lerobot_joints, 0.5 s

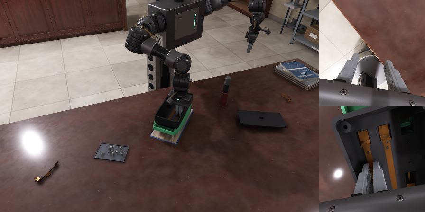R joints 110 50 -126 90 -70 13 14, 532 -450 97, 0 0 -100, -91 -41 0, 7. L joints 126 41 -125 123 -68 17 7, 449 300 182, 0 0 -100, 34 -94 0, 50. Torso joints 654. Base. Camera 1165 -1140 922, -58 51 -64, 66 75 0
{"right_j1.pos": 110.4, "right_j2.pos": 50.1, "right_j3.pos": -126.3, "right_j4.pos": 90.4, "right_j5.pos": -69.8, "right_j6.pos": 12.7, "right_j7.pos": 14.3, "right_grip.pos": 6, "left_j1.pos": 125.5, "left_j2.pos": 41.2, "left_j3.pos": -124.8, "left_j4.pos": 122.8, "left_j5.pos": -68.0, "left_j6.pos": 16.6, "left_j7.pos": 6.6, "left_grip.pos": 46, "t1.pos": 653.6, "forward.pos": 0.0, "left.pos": 0.0, "turn_left.pos": 0.0}

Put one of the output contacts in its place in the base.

{"right_j1.pos": 110.3, "right_j2.pos": 50.2, "right_j3.pos": -126.4, "right_j4.pos": 90.4, "right_j5.pos": -69.3, "right_j6.pos": 12.5, "right_j7.pos": 11.9, "right_grip.pos": 0, "left_j1.pos": 125.5, "left_j2.pos": 41.1, "left_j3.pos": -124.8, "left_j4.pos": 122.6, "left_j5.pos": -68.0, "left_j6.pos": 16.7, "left_j7.pos": 6.6, "left_grip.pos": 46, "t1.pos": 653.5, "forward.pos": -0.1, "left.pos": 0.0, "turn_left.pos": 0.0}
